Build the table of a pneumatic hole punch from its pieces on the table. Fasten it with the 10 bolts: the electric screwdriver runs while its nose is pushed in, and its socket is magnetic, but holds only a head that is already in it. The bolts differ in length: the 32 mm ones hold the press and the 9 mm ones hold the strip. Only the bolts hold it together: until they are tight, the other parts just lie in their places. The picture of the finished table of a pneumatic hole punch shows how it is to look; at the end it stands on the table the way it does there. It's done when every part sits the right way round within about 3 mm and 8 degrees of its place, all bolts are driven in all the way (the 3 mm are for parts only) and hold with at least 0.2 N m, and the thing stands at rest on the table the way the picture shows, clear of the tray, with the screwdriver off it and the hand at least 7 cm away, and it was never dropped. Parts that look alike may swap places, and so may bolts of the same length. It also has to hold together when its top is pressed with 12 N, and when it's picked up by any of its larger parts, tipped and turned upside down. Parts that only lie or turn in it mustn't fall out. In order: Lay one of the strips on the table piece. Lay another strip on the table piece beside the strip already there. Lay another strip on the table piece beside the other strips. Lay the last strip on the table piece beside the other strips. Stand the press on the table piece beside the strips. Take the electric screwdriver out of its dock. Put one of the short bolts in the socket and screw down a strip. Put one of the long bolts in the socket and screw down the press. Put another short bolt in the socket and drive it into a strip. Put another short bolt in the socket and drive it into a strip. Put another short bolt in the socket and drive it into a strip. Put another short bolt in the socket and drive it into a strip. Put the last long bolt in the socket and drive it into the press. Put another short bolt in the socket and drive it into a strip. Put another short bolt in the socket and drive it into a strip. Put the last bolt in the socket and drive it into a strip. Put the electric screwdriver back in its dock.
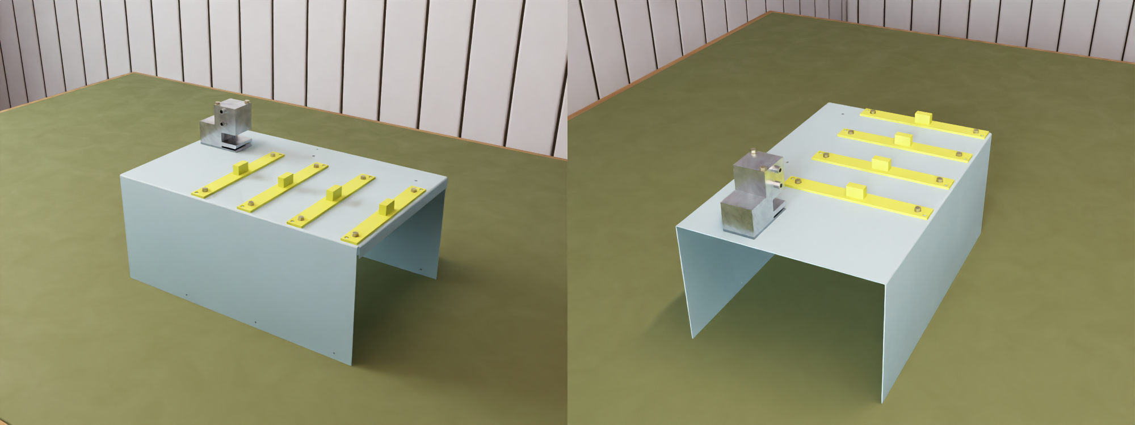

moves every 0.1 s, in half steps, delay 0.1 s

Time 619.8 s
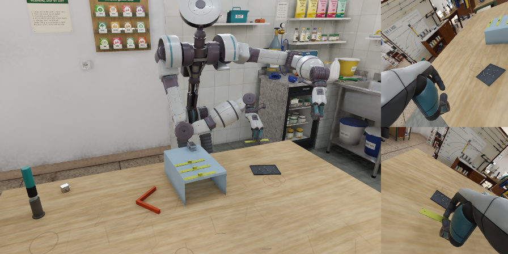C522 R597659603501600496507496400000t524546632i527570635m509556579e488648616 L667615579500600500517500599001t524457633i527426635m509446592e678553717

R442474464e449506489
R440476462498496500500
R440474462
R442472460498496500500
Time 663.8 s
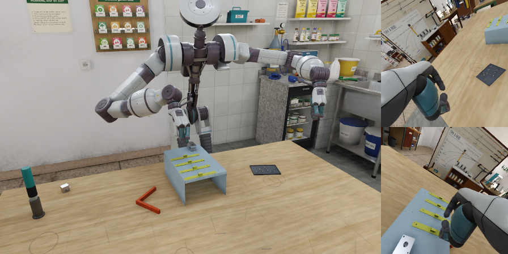C522 R492629536504599490527489404001t524543633i527573635m509554593e380610608 L667615578500600500517500599001t524457633i527426635m509446592e678553717

B482495500
B470491500
B459488500
B450485500
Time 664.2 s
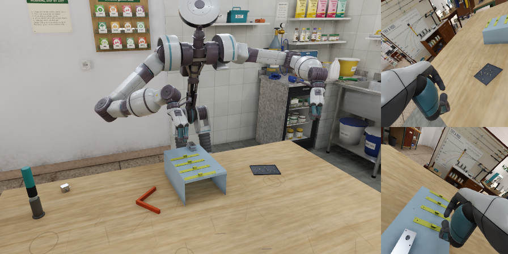C522 R489630540503599490527490404001t524543633i527573635m509554593e376610613 L664616582500600500517500599001t524457633i527426635m509446592e674554722

B442484500
B436482500
B433481500
B432480500
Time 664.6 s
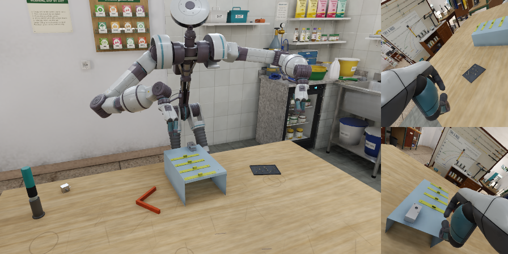C522 R475629559503599490527489404001t524543633i527573635m509554593e362610632 L650615602500600500517500599001t524457633i527426635m509446592e661553741

B432481500
B435481500
B440483500
B447485500
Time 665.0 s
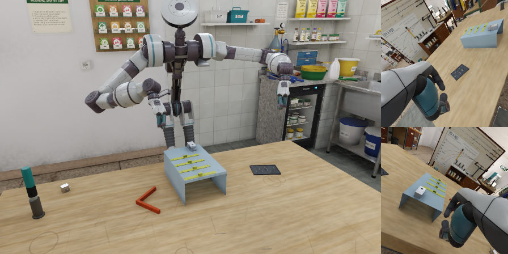C522 R458629583504599490527489404001t524543633i527573635m509554593e346610655 L633615626500600500517500599001t524457633i527426635m509446592e644553764

B455487500
R504502496 B465490500
B476493500
B488497500
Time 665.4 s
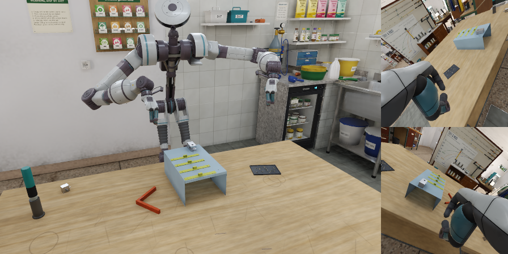C522 R446629599504599489527489404001t524543633i527573635m509554593e334610671 L621615642500600499517501599001t524457633i527426635m509446592e632553780

hold
hold
hold
hold
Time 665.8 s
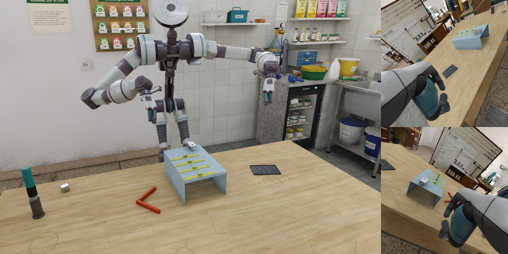C522 R445629601504599490527489404001t524543633i527573635m509554593e332610674 L620615644500600500517500599001t524457633i527426635m509446592e631553782

hold
hold
hold
hold
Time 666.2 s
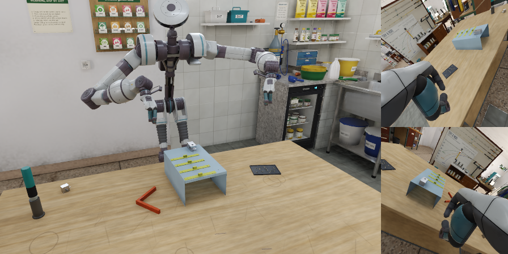C522 R445629601504599490527489404001t524543633i527573635m509554593e333610673 L620615644500600500517500599001t524457633i527426635m509446592e631553782

hold
hold
hold
hold
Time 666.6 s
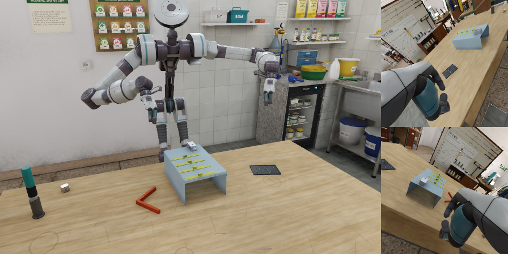C522 R445629601504599490527489404001t524543633i527573635m509554593e332610673 L620615644500600500517500599001t524457633i527426635m509446592e631553782

hold
hold
hold
hold
hold
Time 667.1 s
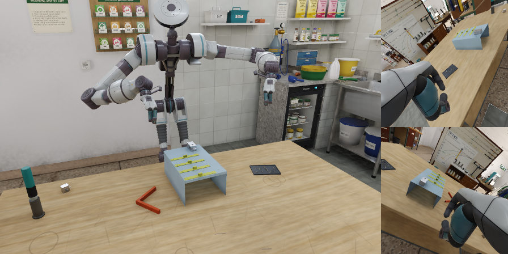C522 R445629601504599490527489404001t524543633i527573635m509554593e332610674 L620615644500600500517500599001t524457633i527426635m509446592e631553782

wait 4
Rt500499502i499502503
Rt500491509i497513512
Rt500471519i495533519
Rt498454517i496546513
Rt499461509i498538503
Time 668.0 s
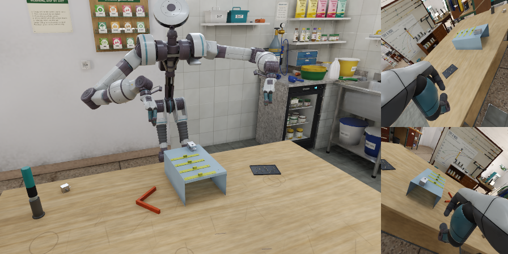C522 R445629601504599490527489404021t524531645i523591650m509554593e332610674 L620615644500600500517500599001t524457633i527426635m509446592e631553782

Rt498473499i500519498
Ri501507498
Ri500502499
hold
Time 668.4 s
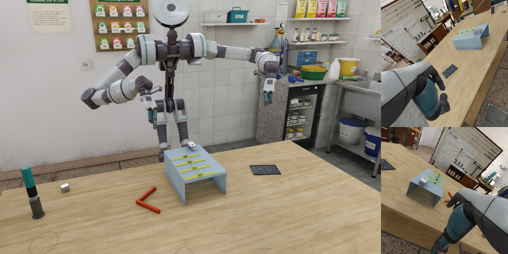C522 R445629601504599490527489404083t522488653i522628653m509554593e332610674 L620615644500600500517500599001t524457633i527426635m509446592e631553782

hold
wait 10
Rt500502501i500495502
Rt500504501
R496502498500496500500t500505501
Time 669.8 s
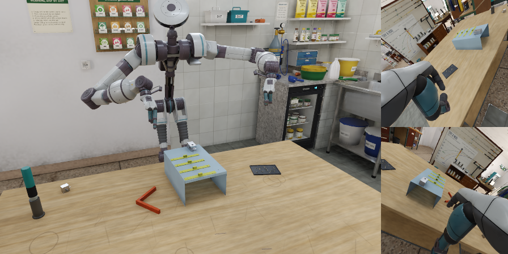C522 R445629601504599490527489404083t522487652i521627654m509554593e332610674 L620615644500600500517500599001t524457633i527426635m509446592e631553782

R487502491502492500500t500503501i500495501m500500499
R475506482502484502500t499505502i500490502m500500497
R458512469504474502500t499509502i500487502m500499496
R442520458506464504500t500510502i501488501m500500496
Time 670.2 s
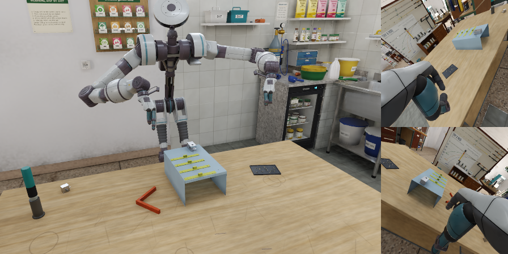C522 R442630599503600491535490407072t522494654i521617656m509554591e329606674 L620615644500600500517500599001t524457633i527426635m509446592e631553782

R423522447508456504500t500508502i500491501m500500496
R413524441508454502500t500506501i500495500m500500496
R408524436508460498500i500496500m500500496
R410528434506472492500t500503500m500500496
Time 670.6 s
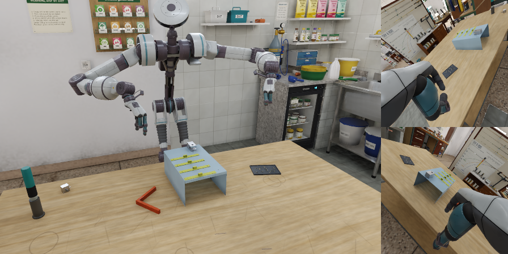C522 R427635589502600497561496421055t521504656i522605657m509554585e316586675 L620615644500600500517500599001t524457633i527426635m509446592e631553782

R410526432505494486500m500500496
R408528432503514482500t500501500m500500496
R406530434501532478500t500501500i500499500m500501497
R406534436500542474500
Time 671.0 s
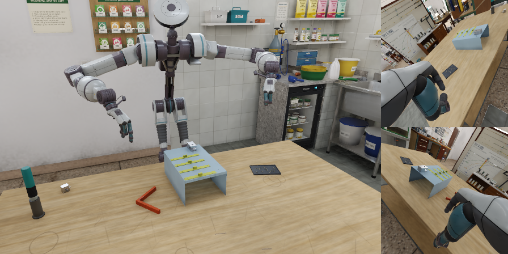C522 R409640575511599500561493421053t521506656i522604657m509554580e309572677 L620615644500600500517500599001t524457633i527426635m509446592e631553782

R406534438500548474500m500501499
R406532438500550474500i500499499
R408530438500552472500
R408532436500554472500t500502499i500499499
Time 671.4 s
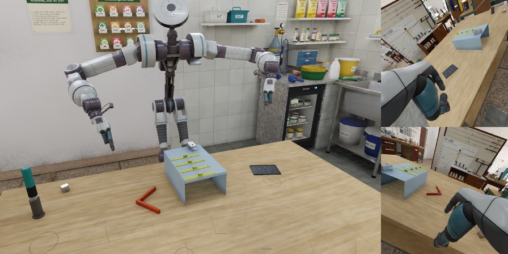C522 R391646562529596494530485406052t521507656i522602656m509556579e306570682 L620615644500600500517500599001t524457633i527426635m509446592e631553782

R408532438500554474500t500504499i500497500
R410534438500552474500t500505499i500495500
R413534441500552474500t500506499i500494499
R414534439500554474500t500508498i500492498
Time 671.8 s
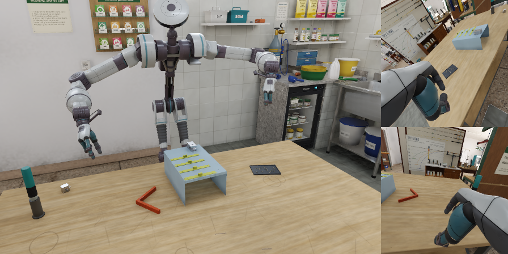C522 R373652549543588482492484402044t522512655i522598656m509556579e309585689 L620615644500600500517500599001t524457633i527426635m509446592e631553782

R414532439500554474500t501510498i501490498
R416532437500554474500t500512498i501488498
R418530439500552474500t500512498i501490499
R419532443499550476500t499499500i498507501m500499510
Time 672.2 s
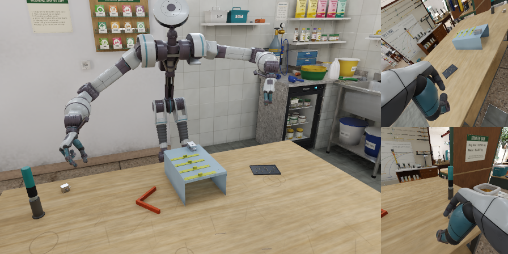C522 R355658536550580466455490411025t522525653i523585653m509556579e319604692 L620615644500600500517500599001t524457633i527426635m509446592e631553782

R427534449499546478500i498511502
R441540456501540482500m500500508
R458540469501530486500m500500506
R473536478500520492500
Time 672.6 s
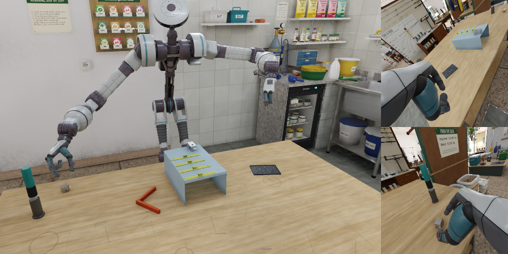C522 R340665525550571451430500429031t521523653i521594655m509554590e335620686 L620615644500600500517500599001t524457633i527426635m509446592e631553782

R489528489500512498500
R496518494500506500500
R500510500
R498506500
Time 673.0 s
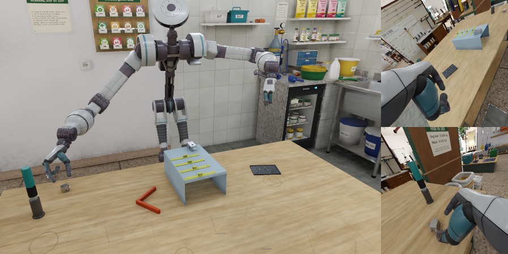C522 R338669524549571449427502432032t521522653i521594655m509554593e338622685 L620615644500600500517500599001t524457633i527426635m509446592e631553782

hold
hold
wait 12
R502500498
R502502496
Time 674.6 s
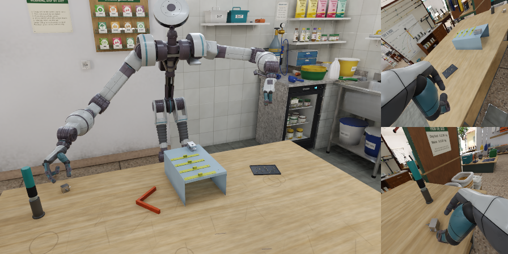C522 R338670524549571449426502432032t521522653i521594655m509554593e338623685 L620615644500600500517500599001t524457633i527426635m509446592e631553782

R509508487
R515516477
R522520469
R522524471
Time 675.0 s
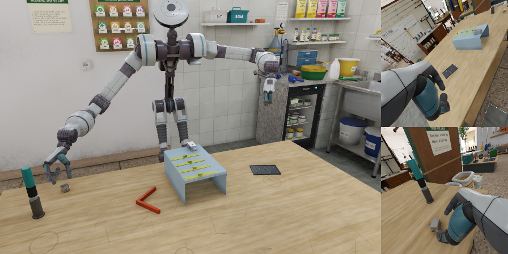C522 R340671521549571449426502432032t521522653i521594655m509554593e340623682 L620615644500600500517500599001t524457633i527426635m509446592e631553782

R520518475500502500500
R515516481
R509510487
R507506490
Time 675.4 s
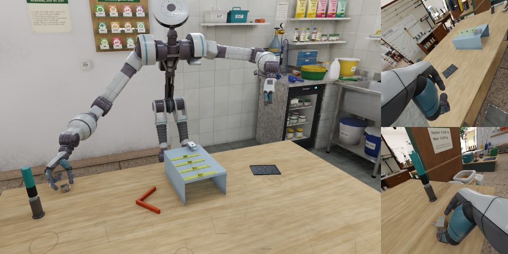C522 R344675516549571449426502433032t521522653i521594655m509554593e346625677 L620615644500600500517500599001t524457633i527426635m509446592e631553782

hold
R502502498
Rt500501500i500498499
Rt500505500i501495500
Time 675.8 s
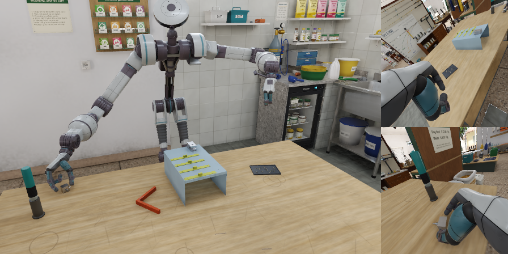C522 R345676515548571448426502433032t521522653i521594655m509554593e347625675 L620615644500600500517500599001t524457633i527426635m509446592e631553782

Ri500495500
Rt500504500i500496500
Rt500503500i501495500
Rt500503500i501495500
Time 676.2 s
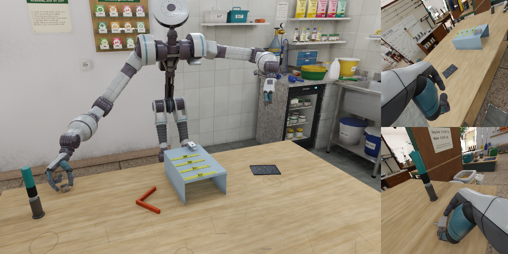C522 R345676515548571448426502433024t521527653i522589655m509554593e347625675 L620615644500600500517500599001t524457633i527426635m509446592e631553782

Rt500503500i501495500
Rt500504500i500495500
Ri500495500
Rt500504500i500495500
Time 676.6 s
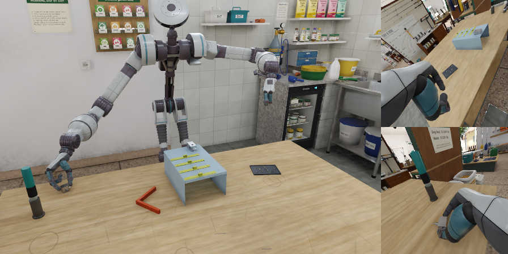C522 R345676515548571448426502433017t522531653i523582655m509554593e347625675 L620615644500600500517500599001t524457633i527426635m509446592e631553782

Rt500501500i500499500
Rt500508498i501492497m500500498
R500502498t501516496i502484495m500499496
Rt501521495i503480494
R500500500t502520495m500500496
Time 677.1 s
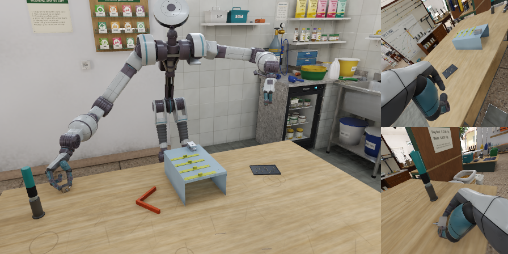C522 R345676515548571448426502433014t522532653i523580654m509554591e347625675 L620615644500600500517500599001t524457633i527426635m509446592e631553782

Rm500500496
Ri503480494m500500496
Rm500500496
Rm500500496
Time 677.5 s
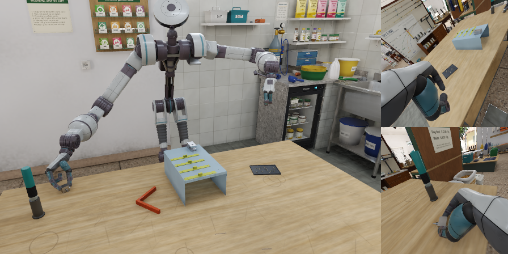C522 R345676515548571448426502433013t522533653i523579654m509554585e347625675 L620615644500600500517500599001t524457633i527426635m509446592e631553782

Rm500500496
hold
Rm500501498
hold
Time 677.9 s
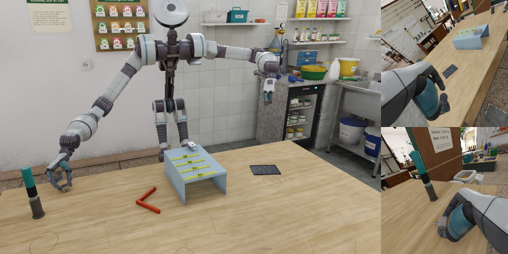C522 R344676515548571448426502433014t522533653i523579655m509555580e347625675 L620615644500600500517500599001t524457633i527426635m509446592e631553782

Rm500502498
hold
hold
hold
hold
hold
hold
hold
Ri503481494
hold
hold
hold
hold
hold
Rt502520495
hold
hold
hold
hold
hold
hold
Rt502520494
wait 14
R502498500
R502496500
R502490500
R500482500500500502500
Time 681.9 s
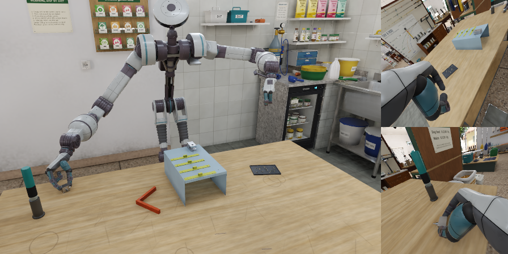C522 R345676515548571448426502433014t522533653i523579655m509556578e347625675 L620615644500600500517500599001t524457633i527426635m509446592e631553782

R502474500500498502500
R508464502500492504500e474482502
R514454503500488506500
R524450503499480510500
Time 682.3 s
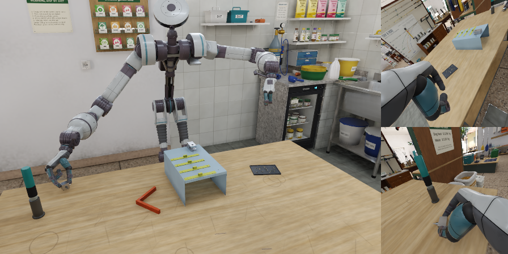C522 R346671515548571449427501431014t522533653i523579655m509556578e345624676 L620615644500600500517500599001t524457633i527426635m509446592e631553782

R538448506501474512500
R547448511501468516500
R559452516499464518500
R567462518499462520500
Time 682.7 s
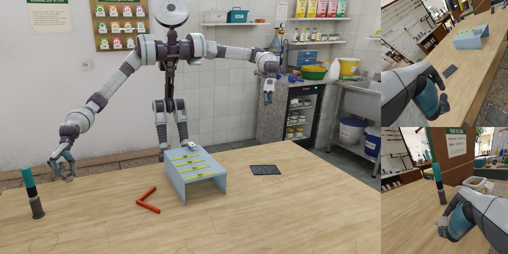C522 R352661517549576457439495421014t522533653i523579655m509556578e337617676 L620615644500600500517500599001t524457633i527426635m509446592e631553782

R573468518499460520500
R577472521501460520500
R577474521501460520500
R577476523501460520500e475454480
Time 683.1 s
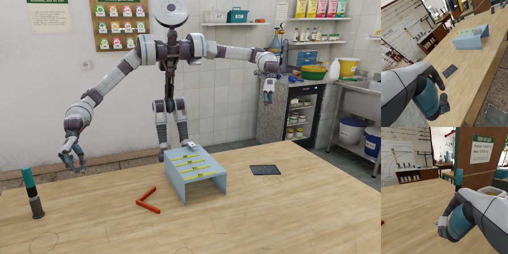C522 R369654521546584471467486407014t522533653i523579655m509556578e329607674 L620615644500600500517500599001t524457633i527426635m509446592e631553782

R577476521499460518500
R579474521499460518500
R581476521501460520500
R581474519501460520500
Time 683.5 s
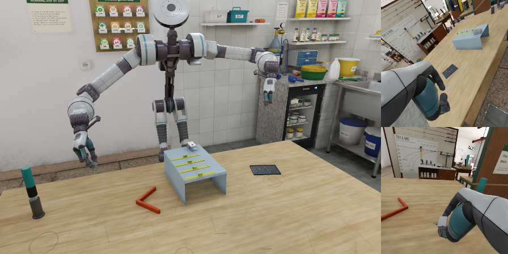C522 R384650526540590482495483402014t522533653i523579655m509556578e327600670 L620615644500600500517500599001t524457633i527426635m509446592e631553782

R583474519501460520500t503520495
R581476519499462520500
R581476521499462518500
R579476521501462518500
